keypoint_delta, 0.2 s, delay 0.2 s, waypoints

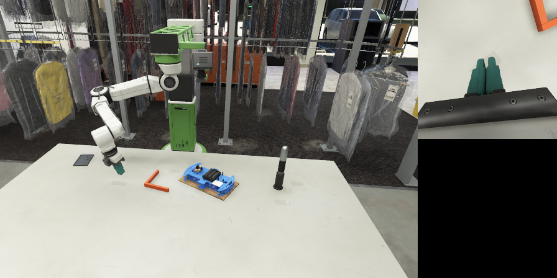R -423 740 1056, 17 96 20, 83 -3 -56, 6. Base. Camera 810, 1 46 89, 100 -2 0

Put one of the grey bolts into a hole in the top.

R579498456525494507513493511 B500500500
